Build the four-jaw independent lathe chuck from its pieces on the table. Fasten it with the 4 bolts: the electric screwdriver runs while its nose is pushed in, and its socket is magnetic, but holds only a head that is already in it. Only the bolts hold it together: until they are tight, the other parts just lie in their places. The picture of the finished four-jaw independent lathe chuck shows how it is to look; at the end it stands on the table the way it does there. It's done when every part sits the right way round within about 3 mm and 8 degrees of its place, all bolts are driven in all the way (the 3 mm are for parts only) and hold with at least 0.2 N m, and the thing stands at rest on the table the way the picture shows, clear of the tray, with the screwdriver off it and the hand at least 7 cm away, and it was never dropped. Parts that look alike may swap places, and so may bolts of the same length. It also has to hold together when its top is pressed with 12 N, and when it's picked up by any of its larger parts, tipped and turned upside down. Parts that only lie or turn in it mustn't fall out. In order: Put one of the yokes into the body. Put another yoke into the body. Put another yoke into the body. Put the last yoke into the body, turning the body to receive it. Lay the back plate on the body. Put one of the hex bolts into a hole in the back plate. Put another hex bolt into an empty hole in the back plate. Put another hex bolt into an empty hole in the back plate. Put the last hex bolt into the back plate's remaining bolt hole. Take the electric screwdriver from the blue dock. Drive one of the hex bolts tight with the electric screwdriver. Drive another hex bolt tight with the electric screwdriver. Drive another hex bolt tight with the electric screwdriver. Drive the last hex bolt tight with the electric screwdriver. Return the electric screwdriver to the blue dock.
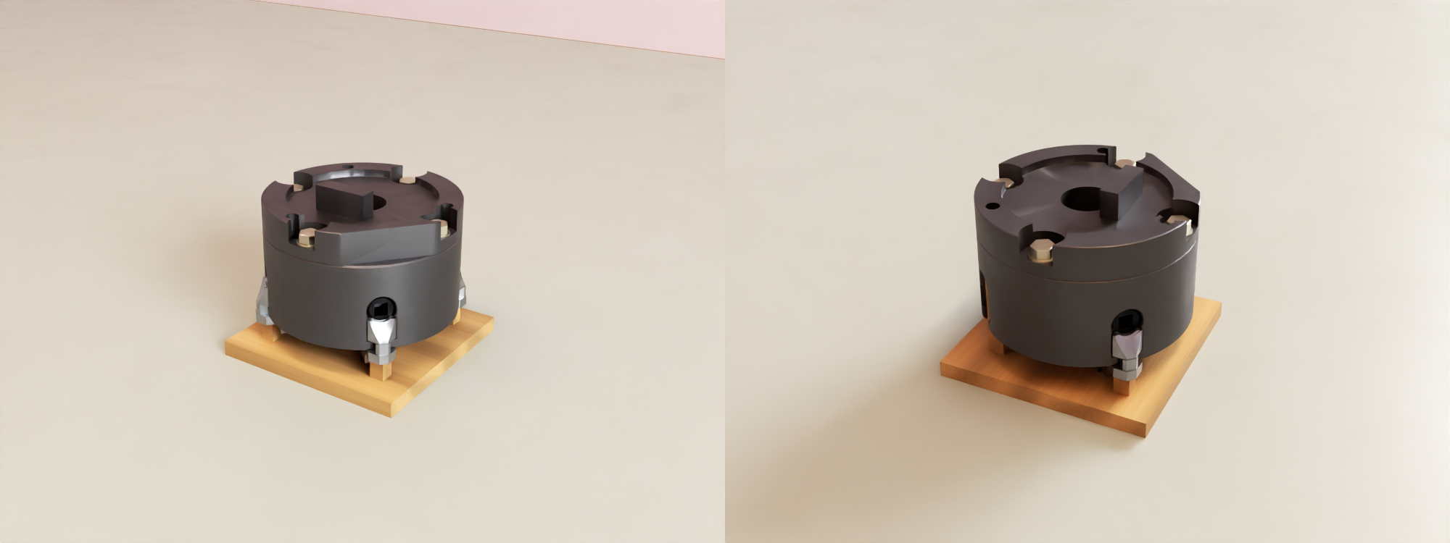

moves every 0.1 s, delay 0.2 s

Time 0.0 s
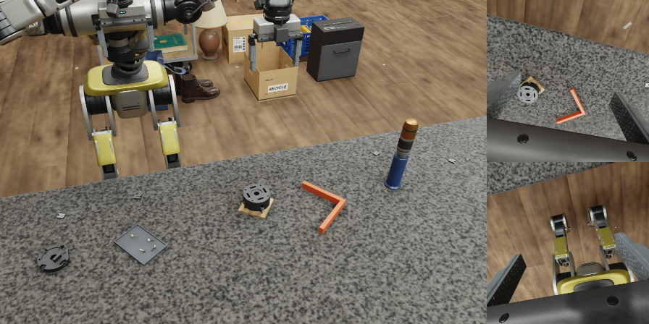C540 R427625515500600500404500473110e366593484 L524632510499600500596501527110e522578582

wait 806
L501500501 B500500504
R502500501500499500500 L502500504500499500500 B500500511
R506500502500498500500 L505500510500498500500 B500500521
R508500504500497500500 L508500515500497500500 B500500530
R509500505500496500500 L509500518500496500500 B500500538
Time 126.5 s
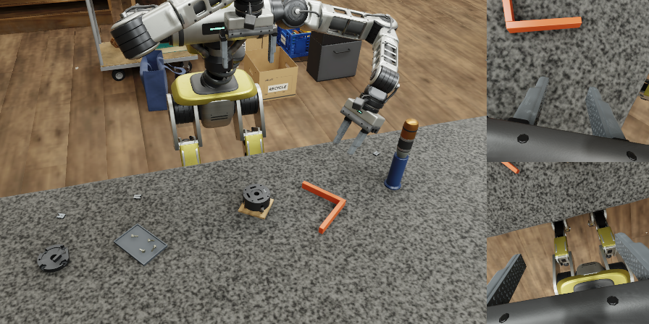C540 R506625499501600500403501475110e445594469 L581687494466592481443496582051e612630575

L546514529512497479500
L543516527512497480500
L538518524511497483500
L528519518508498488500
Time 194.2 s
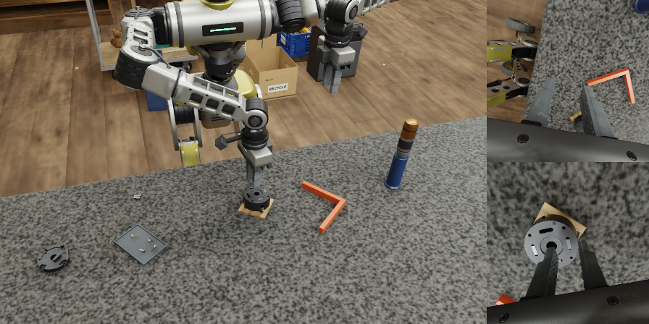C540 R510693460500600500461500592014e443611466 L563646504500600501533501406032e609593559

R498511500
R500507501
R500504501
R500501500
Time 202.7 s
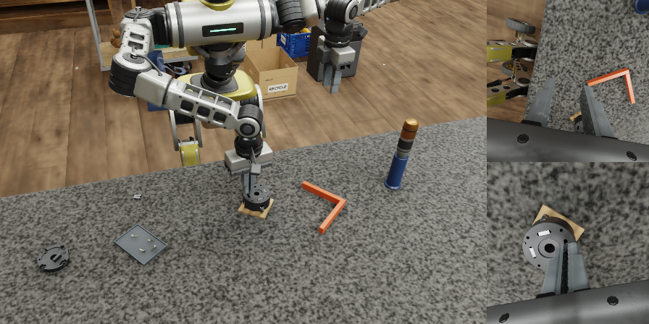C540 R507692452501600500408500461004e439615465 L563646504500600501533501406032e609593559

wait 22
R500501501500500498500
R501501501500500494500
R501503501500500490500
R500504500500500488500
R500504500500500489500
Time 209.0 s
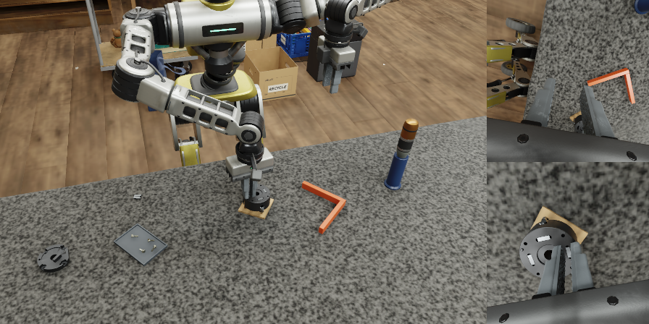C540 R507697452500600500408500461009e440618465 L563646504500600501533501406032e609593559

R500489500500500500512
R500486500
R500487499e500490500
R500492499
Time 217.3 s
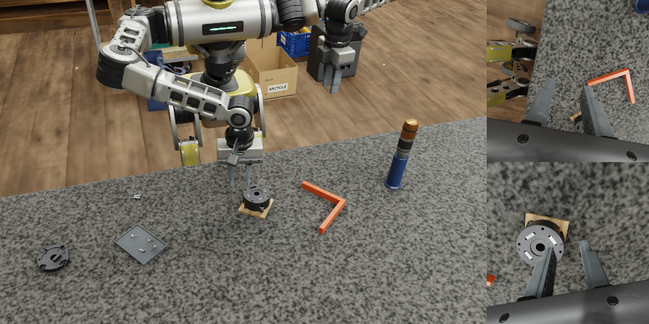C540 R499686453500600498400500506030e430609465 L563646504500600501533501406032e609592559

R481496502499532500500
R481496502499532500500
R481498503500531500500
R482499503500531500500
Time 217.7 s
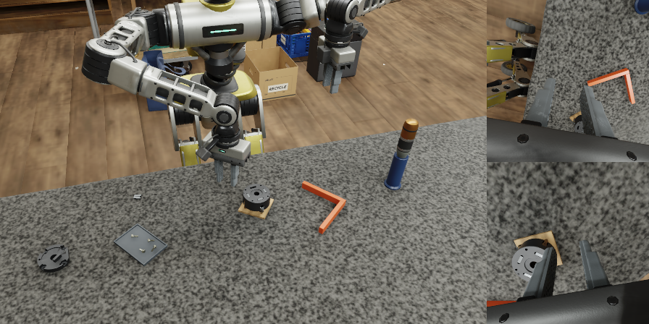C540 R491685454499600498414501551030e423606466 L563645504500600501533501406032e609594559

R482498503499532500504
R481499503499532500500e484493504
R481500503499531499500
R482501502499531499500
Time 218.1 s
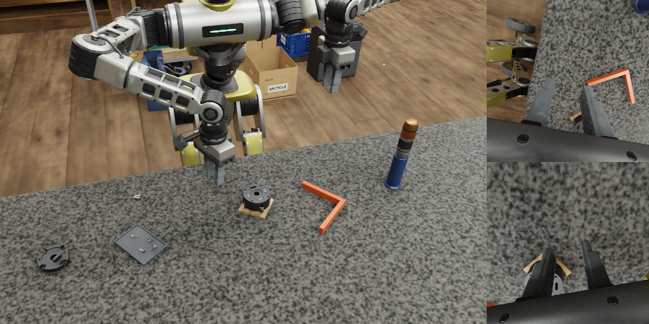C540 R483684455499600497447502584034e416604468 L563646504500600501533501406032e609593559

R483501502500531500500
R483500502500532500500
R483500501500532499500
R483500501499531499500e485496506
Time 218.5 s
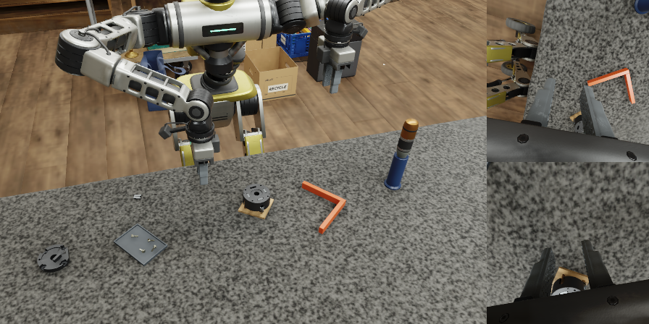C540 R476685456498600497484503599034e411603469 L563646504500600501533501406032e609593559

R482500502499531499500
R483501503500531500500
R483501502500531499500
R483502502500531499500
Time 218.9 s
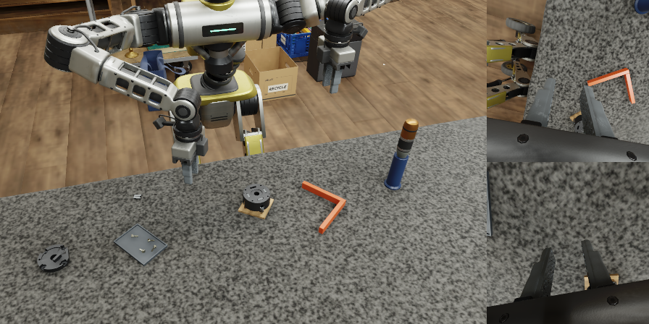C540 R468685457499600497536503593034e402602472 L563646504500600501533501406032e609593559

R482502503500532499500
R482503503500532499500e485499508
R483503502500531499500
R483503502500531499500
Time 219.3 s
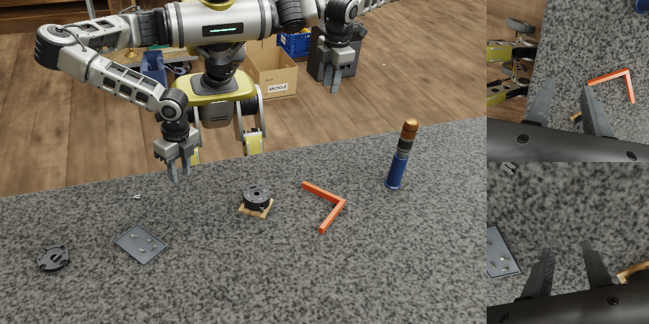C540 R461686458499600498575502566034e395603476 L563646504500600501533501406032e609593559

R483504502500531499500
R483504503500531499500
R484504503500532499500e483511510
R484504502501532499500
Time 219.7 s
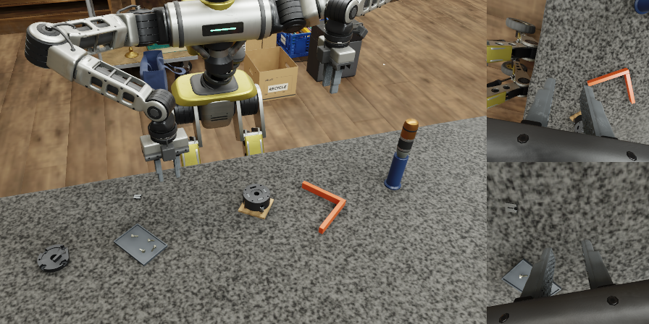C540 R454687459500600498595501532034e390604479 L563646504500600501533501406032e609593559

R484505502501531499500
R485505502501531499500
R486505502501531499500
R485505502501531498500
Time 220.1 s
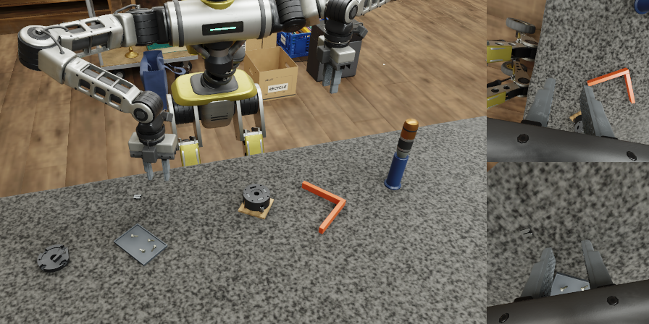C540 R447689459501600499599499485034e383608483 L563646504500600501533501406032e609593559

R484506503501531498500
R484507504501531499500
R485507504501531499500
R485506503502531498500
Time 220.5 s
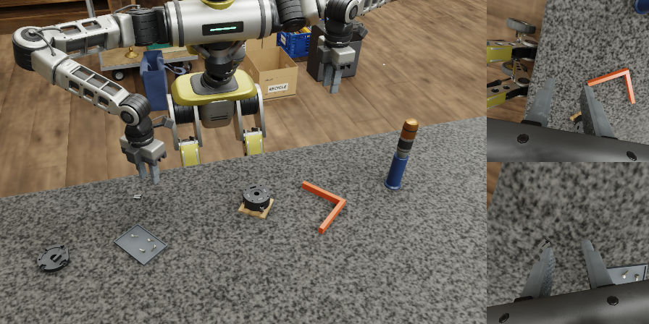C540 R440691461504600499578497437034e376612490 L563646504500600501533501406032e609593559

R485506502502531498500
R485507503502532498500
R485507503502531498500
R486508503502529498500
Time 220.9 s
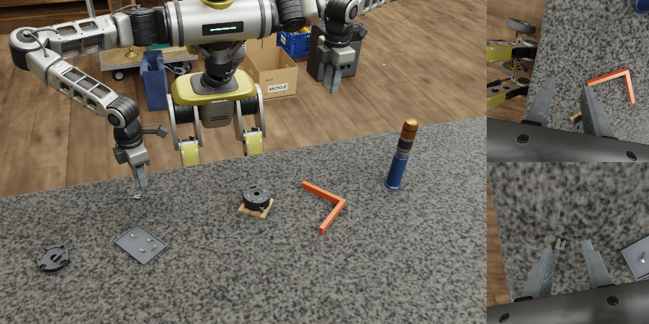C540 R434694462506600500547497412034e372614495 L563646504500600501533501406032e609593559

R488511503502526499500
R492515502502517499500
R497517500501507499500
R500513500500502500500
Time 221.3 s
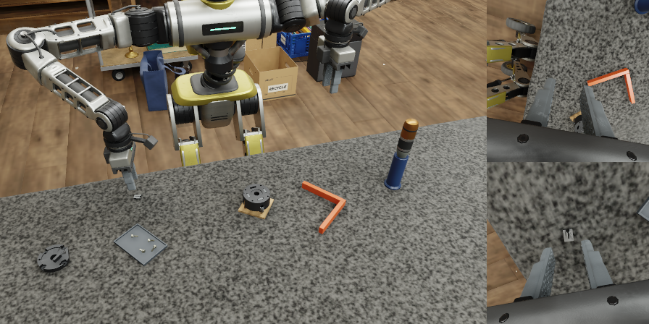C540 R428698463508600500501499400034e367617501 L563646504500600501533501406032e609593559

hold
hold
hold
hold
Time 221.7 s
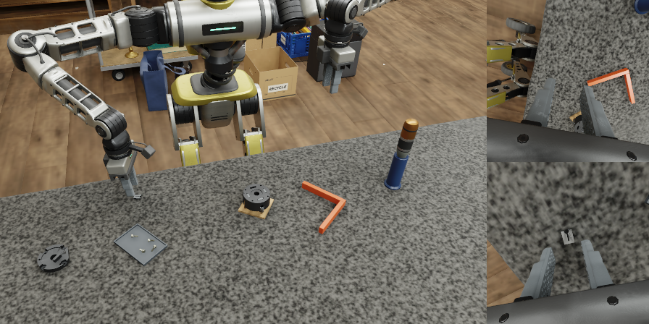C540 R427703463509600500498500400034e368618500 L563646504500600501533501406032e609593559

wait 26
R499504499500500500493
R499512499500499500500
R499517500500499500497e502508496
R500516501
